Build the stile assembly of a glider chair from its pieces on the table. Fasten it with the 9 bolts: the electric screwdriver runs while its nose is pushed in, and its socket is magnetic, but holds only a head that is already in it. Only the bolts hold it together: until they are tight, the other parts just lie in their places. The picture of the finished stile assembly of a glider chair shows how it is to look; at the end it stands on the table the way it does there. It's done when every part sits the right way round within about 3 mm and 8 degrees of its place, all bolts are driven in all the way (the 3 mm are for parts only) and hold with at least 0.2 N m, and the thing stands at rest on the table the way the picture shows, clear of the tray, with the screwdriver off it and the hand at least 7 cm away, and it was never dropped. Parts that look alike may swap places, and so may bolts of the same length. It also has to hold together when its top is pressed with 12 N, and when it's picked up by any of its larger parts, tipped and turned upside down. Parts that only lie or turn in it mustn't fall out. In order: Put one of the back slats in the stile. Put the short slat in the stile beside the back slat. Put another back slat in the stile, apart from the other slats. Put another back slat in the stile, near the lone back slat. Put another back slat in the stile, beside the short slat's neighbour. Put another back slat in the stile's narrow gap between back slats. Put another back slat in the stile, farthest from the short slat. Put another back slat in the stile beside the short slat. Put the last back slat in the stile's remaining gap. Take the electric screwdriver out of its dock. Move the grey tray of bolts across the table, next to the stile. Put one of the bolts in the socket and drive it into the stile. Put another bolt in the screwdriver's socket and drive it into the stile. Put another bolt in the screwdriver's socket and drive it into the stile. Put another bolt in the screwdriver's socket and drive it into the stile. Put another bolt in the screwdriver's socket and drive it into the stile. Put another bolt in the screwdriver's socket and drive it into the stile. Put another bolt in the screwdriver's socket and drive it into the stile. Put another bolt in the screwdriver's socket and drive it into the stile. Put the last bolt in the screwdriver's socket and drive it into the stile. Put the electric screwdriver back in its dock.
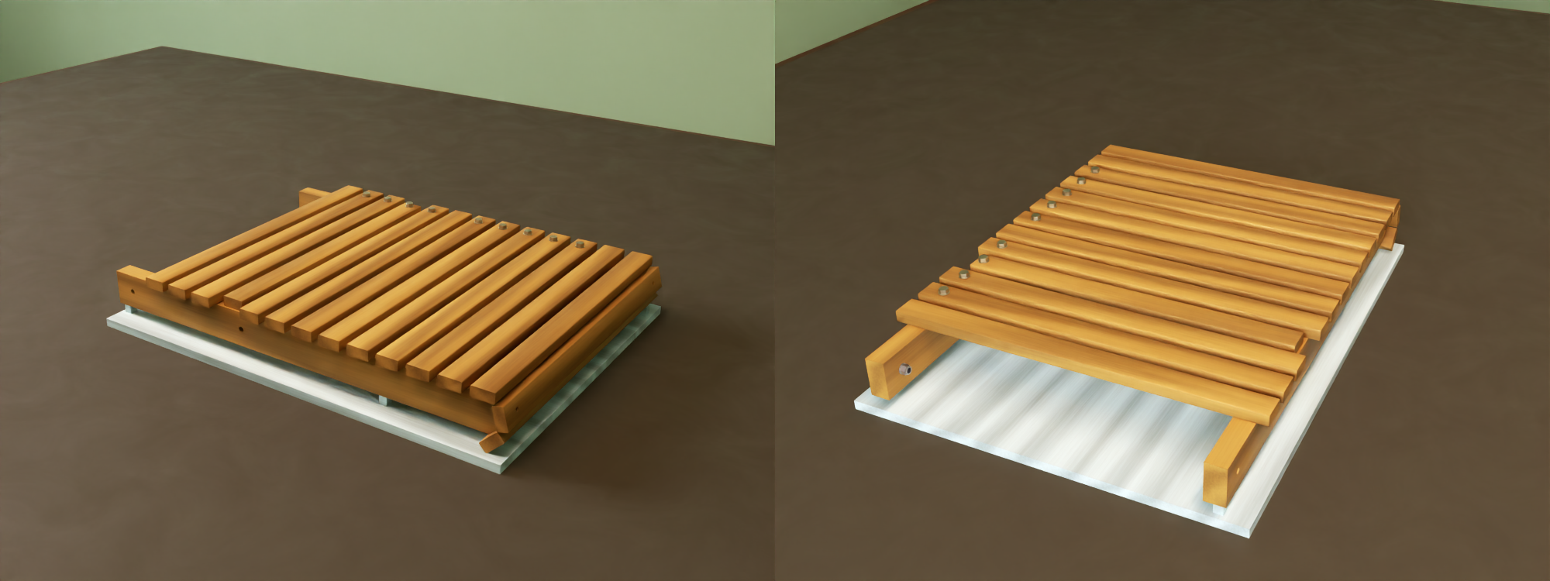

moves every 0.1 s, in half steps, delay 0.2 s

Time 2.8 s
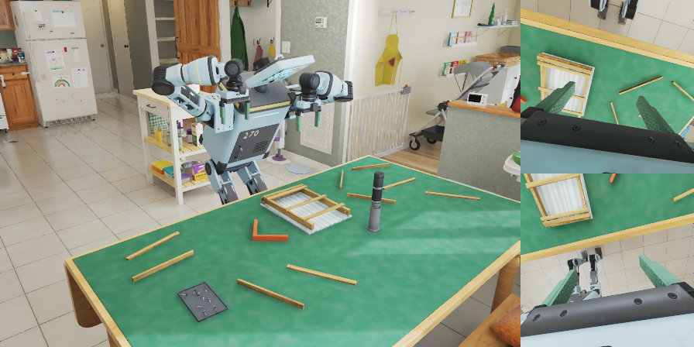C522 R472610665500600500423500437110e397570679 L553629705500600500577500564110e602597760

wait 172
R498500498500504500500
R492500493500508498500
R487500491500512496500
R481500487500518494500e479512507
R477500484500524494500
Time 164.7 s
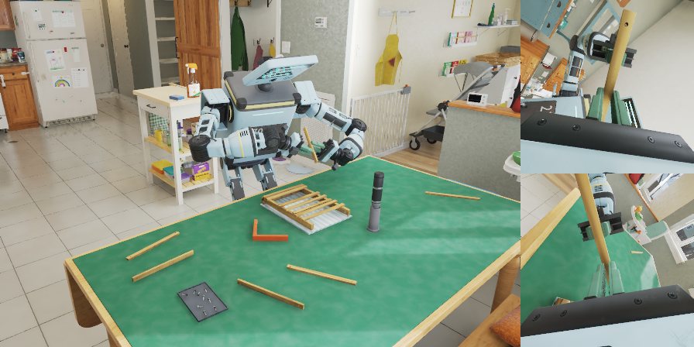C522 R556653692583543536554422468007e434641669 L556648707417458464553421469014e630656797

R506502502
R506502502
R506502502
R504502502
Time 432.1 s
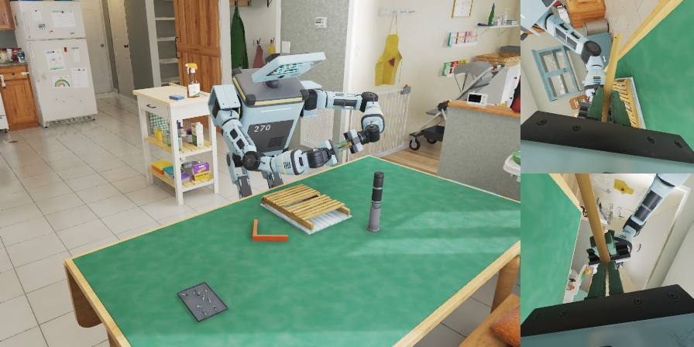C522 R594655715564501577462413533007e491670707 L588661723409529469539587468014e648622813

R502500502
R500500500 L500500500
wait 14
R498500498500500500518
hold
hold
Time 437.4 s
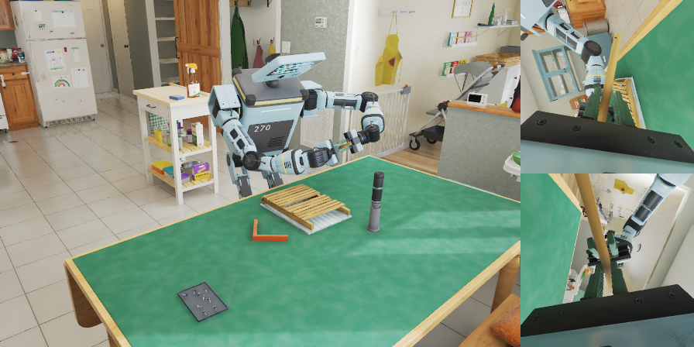C522 R595655715564501577462413533015e491670707 L588661723409529469539587468030e648622813

R498502498 L509502509
R491502489500500504500 L517502519
R480502474501500510500 L526500532500500498500
R469504460502502522500 L535498537497500492505
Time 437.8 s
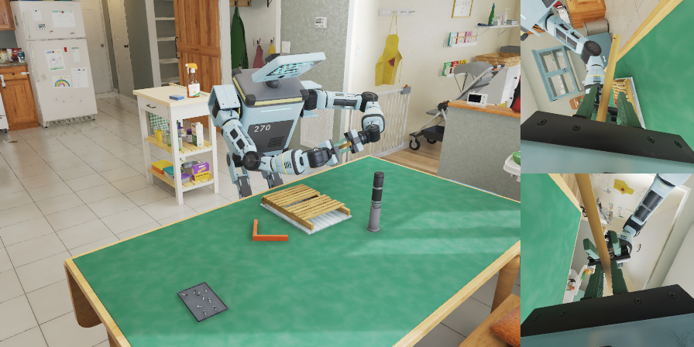C522 R594655715564501577463413533015e491670706 L589661724409529469539586468036e648622815

R458510445503504540500 L542500535493502479500
R451516436504506556500 L542502527491506465508
R445520432507512571500 L537500515488512451500
R443522428506518577500 L536498503484516439505
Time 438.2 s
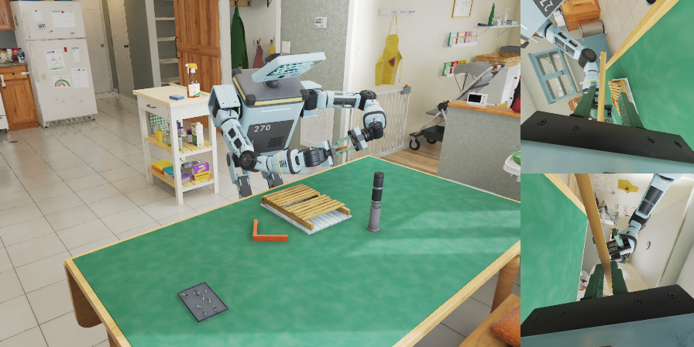C522 R588656707565511576479408532015e486667701 L596661731412535469545583466041e647621822

R443524426504522579500 L536498497483520433500
R443526426504528579500 L536500497487522431506
R443524426502534576500 L538498495491526431500
R445522426501540574500 L538496495493528435504
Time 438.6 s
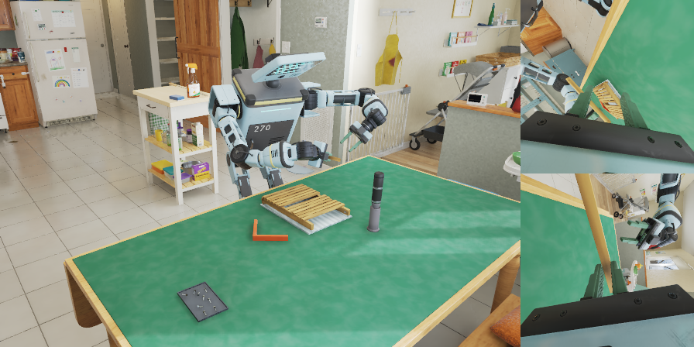C522 R575661690557546568541412526015e476653686 L605661733434570473572548450055e647616824

R445522428497544570500 L534494496496524446500
R445520428493548568500 L526496498499518460500e502480478
R443518428491552564500e493456483 L516496497500512476500
R441514426488554559500 L508498499501506488500e501490490
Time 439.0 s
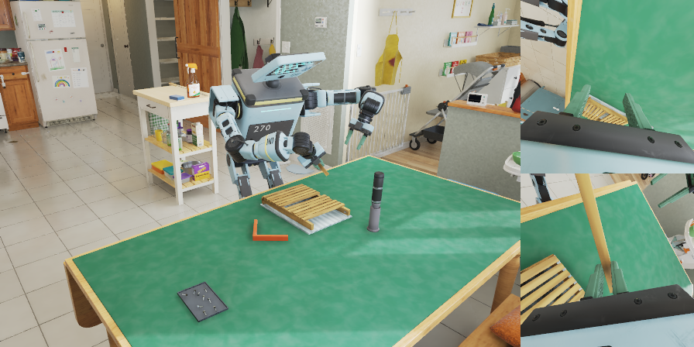C522 R563666674543575551585448506015e472641680 L613660732465591479575513435059e648612819

R439520423484558557500e495466488 L502502500500502494500
R442508422480562551500 L500498500e500494500
R437518425478564549500
R441506424473562542500
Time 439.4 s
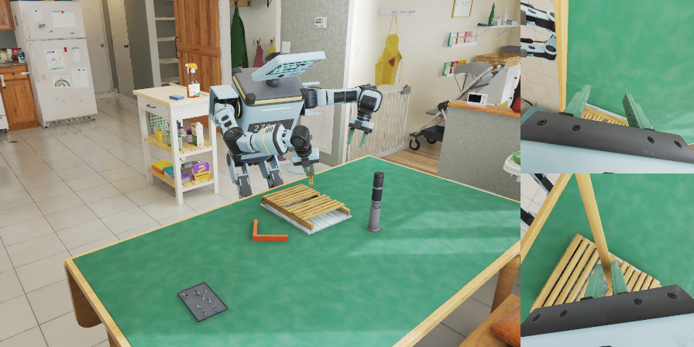C522 R550670657523593528594486469015e471633678 L614660732473594480573506432059e648612817

R445518430471562538500
R454518439474554528500
R465530453478540520500
R478540470485524513500
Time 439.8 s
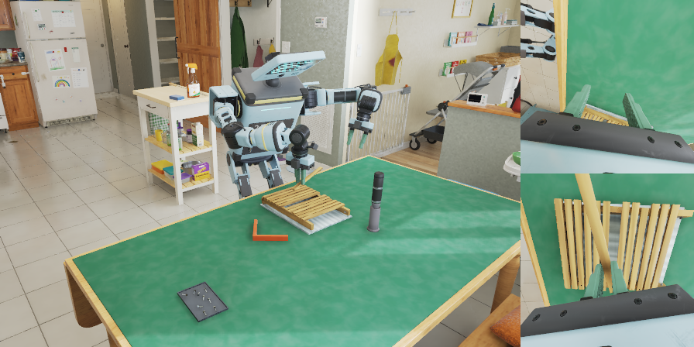C522 R538673641501600504572502430015e471628677 L614660732473594480573506432059e648611818

R489546487494512506500
R496540496
R498530500
R500516500
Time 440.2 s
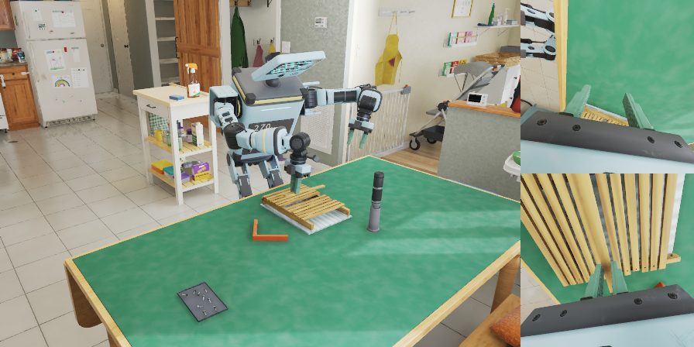C522 R534681636493600496560501420015e471631678 L614659732473594480573506432059e648611818

R500506500
hold
hold
hold
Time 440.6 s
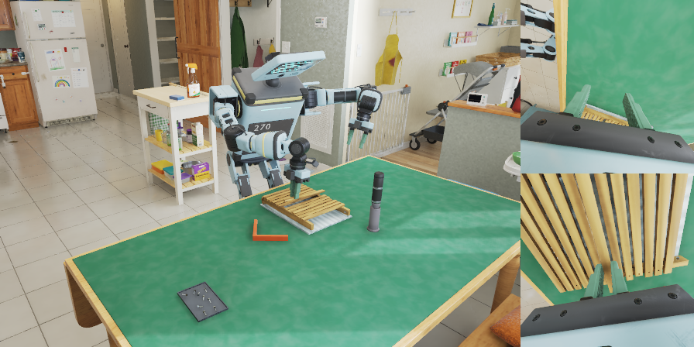C522 R534684636493600496560501420015e471632678 L614659732473594480573506432059e648611818

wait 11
R498502498
R494506496
R494512496
R498516496498502500500
R500512498
R500508498500500500500
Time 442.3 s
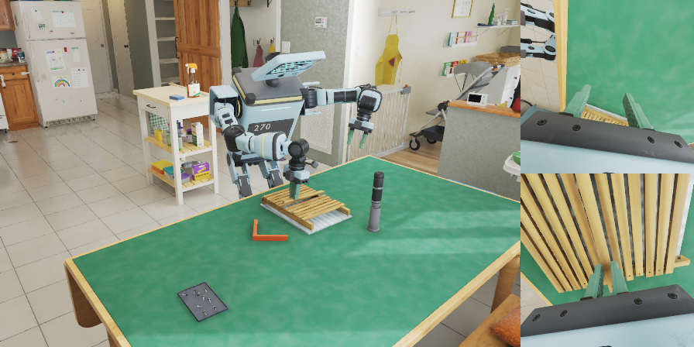C522 R533686635493600495560500420015e471633678 L614659732473594480573506432059e648611818

hold
R498502502
R498500504
R496502504
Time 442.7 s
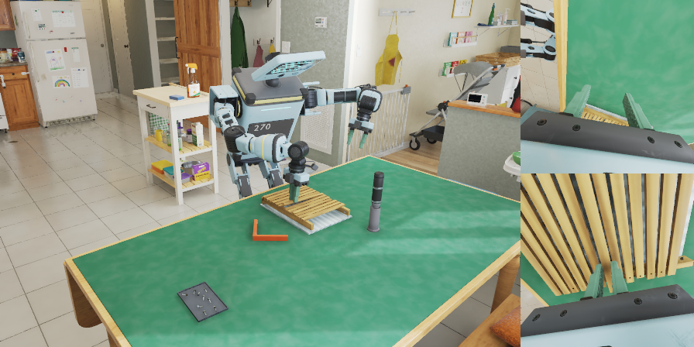C522 R533687635493600495559500420015e471633678 L614659732473594480573506432059e648611818

hold
R498502502
hold
R500502500
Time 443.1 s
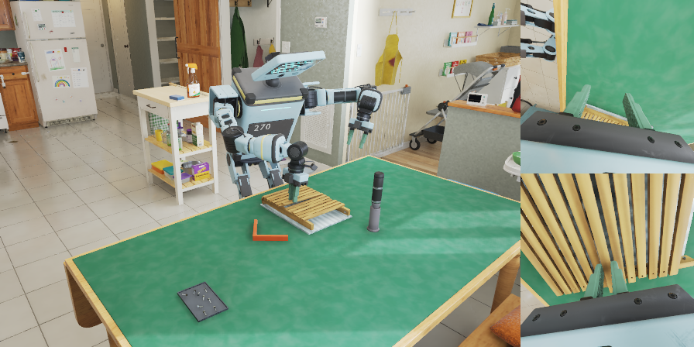C522 R532688635493600495559500419015e470634678 L614659732473594480573506432059e648611818

R502502498
R502502496
R502502494
R502502494
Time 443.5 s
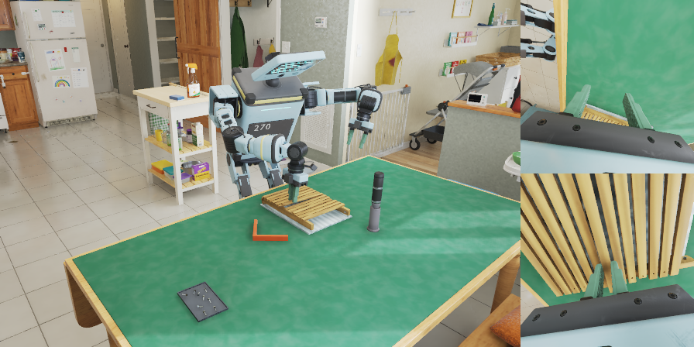C522 R532688635493600495559500420015e470634678 L614659732473594480573506432059e648611818

R500502498
R498502502
R496502504
R496502504
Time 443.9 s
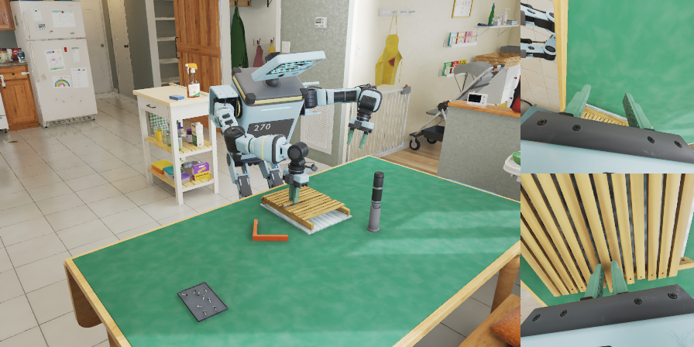C522 R532688635493600495560500420015e470634678 L614659732473594480573506432059e648611818

hold
R498504502
hold
R500504498
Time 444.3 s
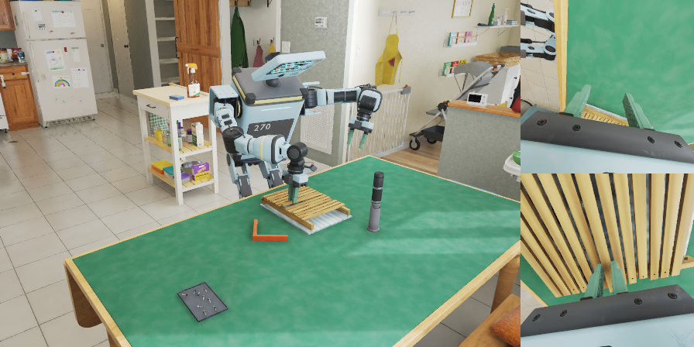C522 R532689635493600495559500419015e469634678 L614659732473594480573506432059e648611818

R500504496
R502502496
R502502496
R502502496
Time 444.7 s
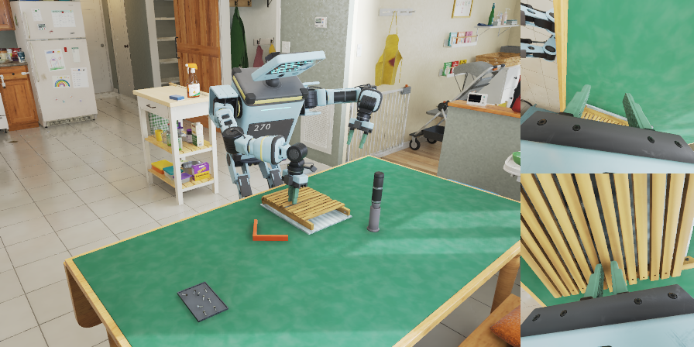C522 R532689635493600495559500420015e470634678 L614659732473594480573506432059e648611818

hold
R498500500
R496500500
hold
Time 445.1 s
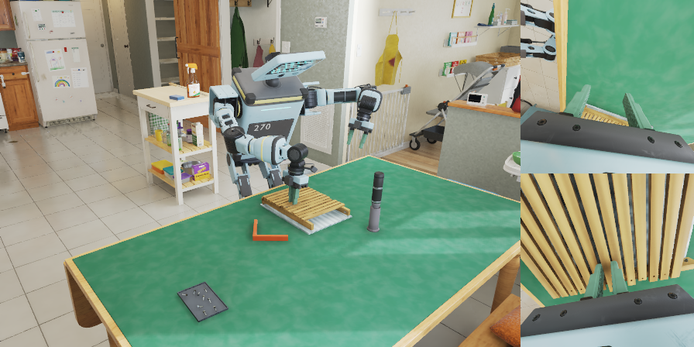C522 R532690634493600495560500420015e470634678 L614659732473594480573506432059e648611818

hold
R498500500
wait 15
R498502500
R498504500
hold
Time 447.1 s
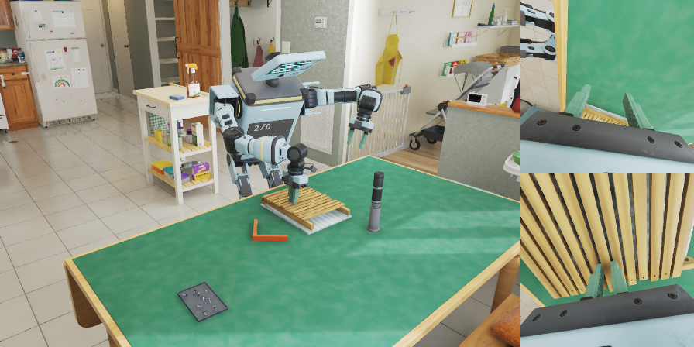C522 R532690635493600495559500420015e470634678 L614659732473594480573506432059e648611818

R500502500500500500515
R500500500500500502505
R500500500
R502500500
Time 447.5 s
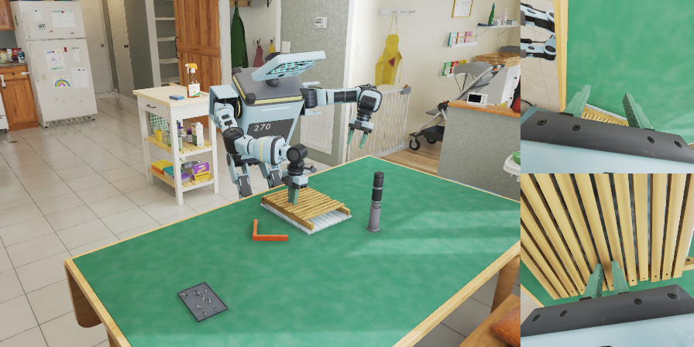C522 R531690635493600496559500419029e470635678 L614659732473594480573506432059e648611818

hold
hold
hold
R500496500
R500492500500500500503
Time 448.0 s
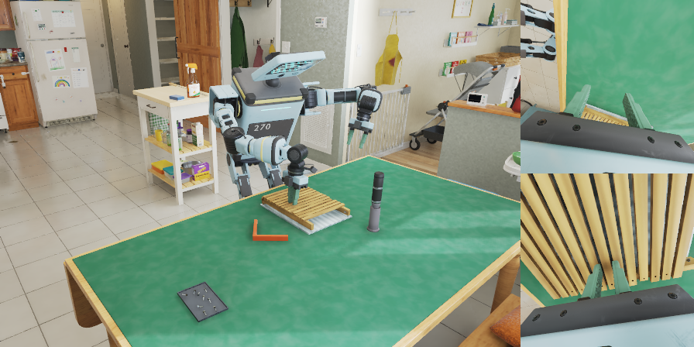C522 R532690635493600495559501419020e470635678 L614659732473594480573506432059e648611818

R498482500
R498470500500500498508
R500452498
R500438498500500500510
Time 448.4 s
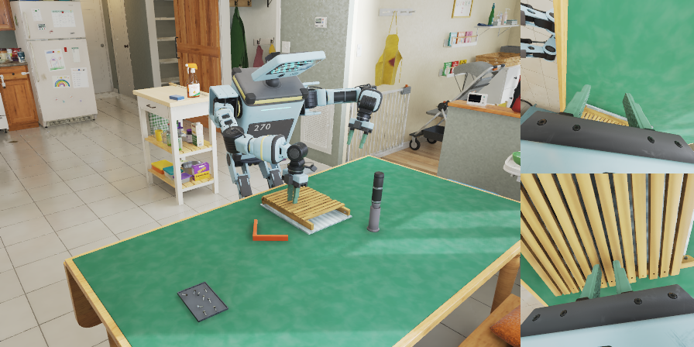C522 R531686635493600495559500419030e469633678 L614659732473594480573506432059e648611818

R500430500
R500432502500500500503
R500448500
R500466498
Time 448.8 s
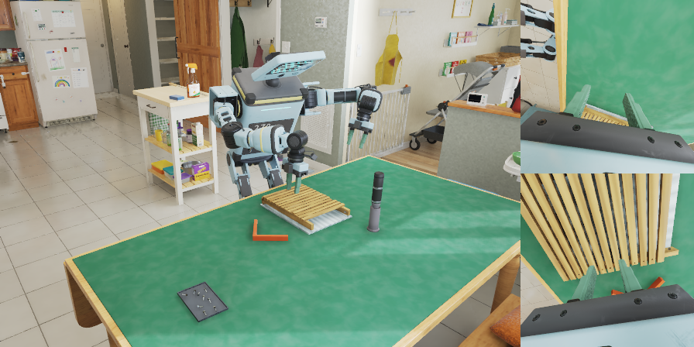C522 R531674635493600495559500419044e469628677 L614659732473594480573506432059e648611818

R500484500
hold
R500500500
hold
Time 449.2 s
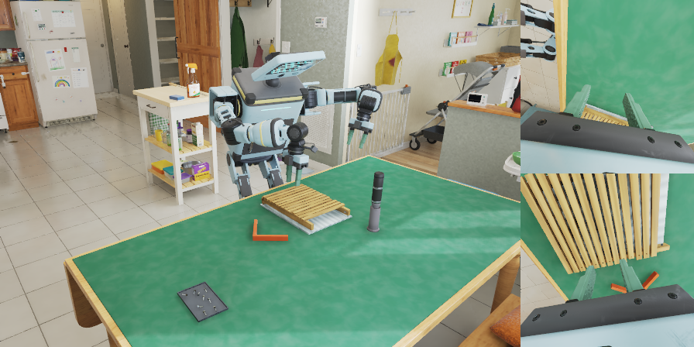C522 R532668635494600495559500419044e469624676 L614659732473594480573506432059e648611818

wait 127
B500499502
B500497510
B500492523
B500487538
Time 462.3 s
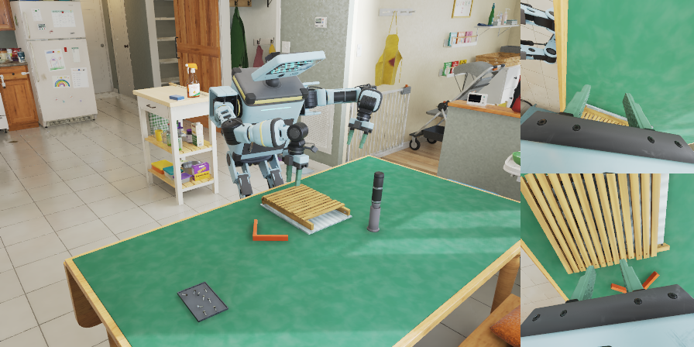C522 R532668635494600495560500420044e470624676 L614659732473594480573506432059e647611819

B501482551
B502479562
B502476569
L500500498 B501475572
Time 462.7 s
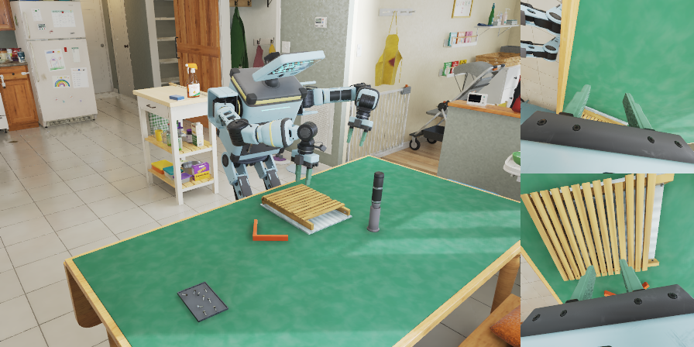C522 R544668636494600495567500426044e478624672 L616659742475594477580506440059e640611831

B501475573
B502476570
B502479564
B501482556
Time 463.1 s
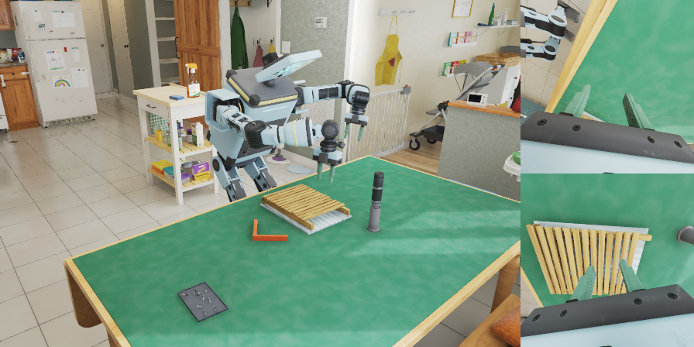C522 R572668645496600493583500444044e501624663 L617659765481594472592506461059e616611859

B501485545
B500489530
B500495515
B499498508
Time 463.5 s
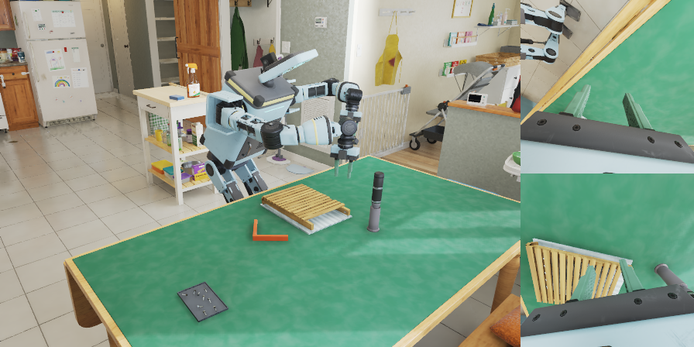C522 R588668655497600493591500458044e515624661 L614659780486594469597506475059e601611872

B498496515
B495491529
B493486544
B491482556
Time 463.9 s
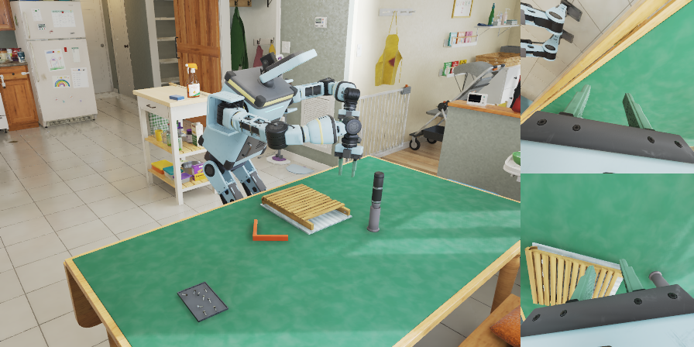C522 R593668659497600493593500462044e519624662 L613660785487594469598507480059e595611876

B490479565
B489477571
B489477572
B489477572
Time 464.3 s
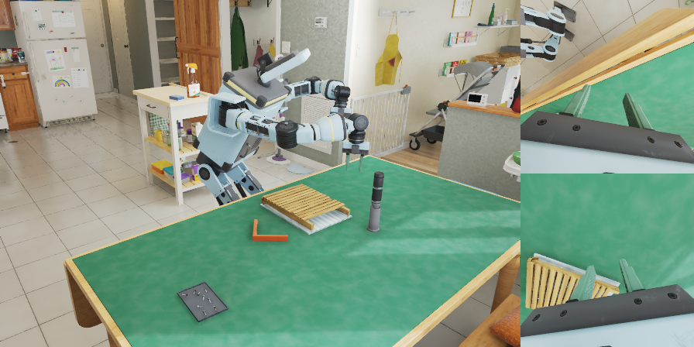C522 R605668675498600492598500479044e533624666 L603659803493594467600506497059e567611891

B490479567
B492482559
B493485549
B494489536
